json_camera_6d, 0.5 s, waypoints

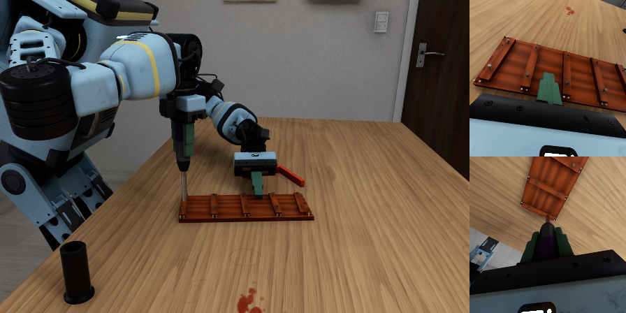R -114 -18 873, -1 95 32, 66 25 -71, 30. L 59 93 995, 6 75 -66, -100 2 -7, 0. Base. Camera 431, 1 -95 -32
{"right": {"position": [-0.114, -0.018, 0.873], "rotation": [0.752, -0.207, 0.626, 0.659, 0.248, -0.710], "gripper": 0.030}, "left": {"position": [0.059, 0.093, 0.995], "rotation": [0.039, -0.660, -0.750, -0.998, 0.018, -0.067], "gripper": 0.000}, "base": [0.000, 0.000, 0.000]}

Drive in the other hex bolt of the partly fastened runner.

{"right": {"position": [-0.117, -0.012, 0.871], "rotation": [0.752, -0.207, 0.626, 0.659, 0.250, -0.709], "gripper": 0.000}, "left": {"position": [0.058, 0.107, 1.003], "rotation": [0.046, -0.633, -0.773, -0.998, 0.011, -0.068], "gripper": 0.000}, "base": [0.000, 0.000, 0.000]}
